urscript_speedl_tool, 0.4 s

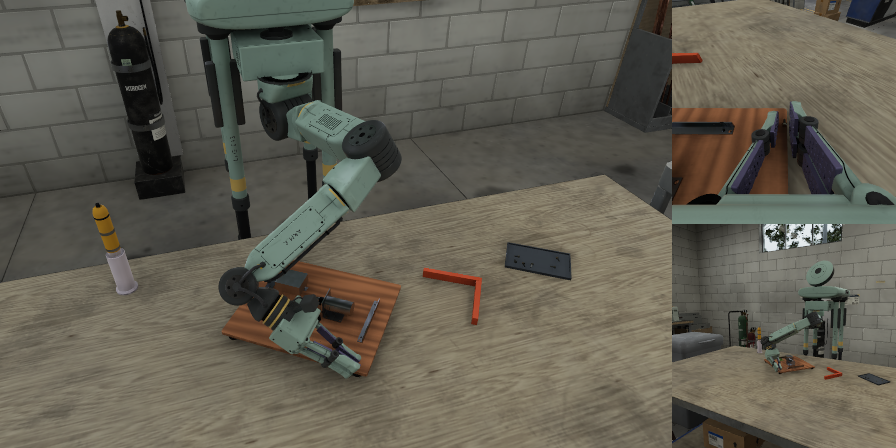R 13 740 597, 81 50 -30, -35 0 -94, 14. Base. Camera 779, -1 58 81, 100 1 0

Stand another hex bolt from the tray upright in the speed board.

speedl(in_tool([-0.005, -0.001, -0.003, -0.01, 0.31, 0.00]), a=5)
rq_move(227)
set_base([0.000, 0.000, 0.000])
